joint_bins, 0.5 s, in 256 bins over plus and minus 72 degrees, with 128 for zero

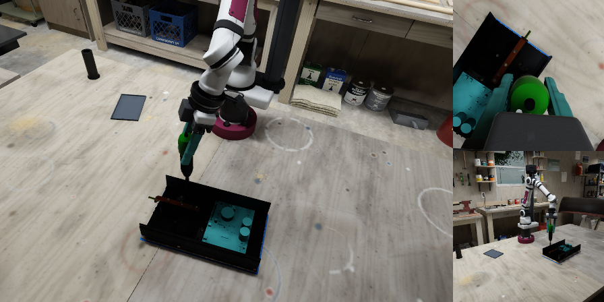R joints -10 11 117 -37 54 65, 364 -2 957, 18 -25 -95, -80 -59 0, 37. Camera 760 214 1432, -67 -20 -72, -36 93 8

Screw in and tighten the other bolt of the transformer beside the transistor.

128 127 127 128 130 126 65
